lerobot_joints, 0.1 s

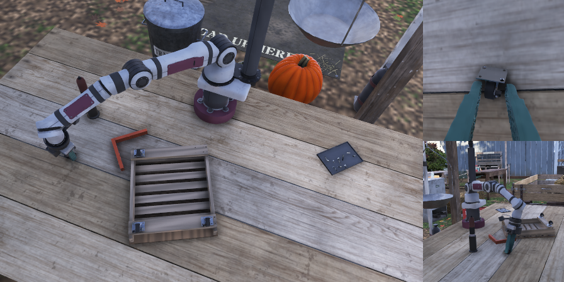R joints 37 77 33 -41 84 -44, 413 -395 20, -18 -20 -96, 19 95 -24, 30. Camera 806 200 986, -54 -13 -83, -33 94 7
{"j1.pos": 37.1, "j2.pos": 77.4, "j3.pos": 33.5, "j4.pos": -41.0, "j5.pos": 84.3, "j6.pos": -43.8, "grip.pos": 38}

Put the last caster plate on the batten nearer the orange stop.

{"j1.pos": 37.1, "j2.pos": 77.7, "j3.pos": 32.7, "j4.pos": -41.2, "j5.pos": 84.8, "j6.pos": -44.1, "grip.pos": 38}
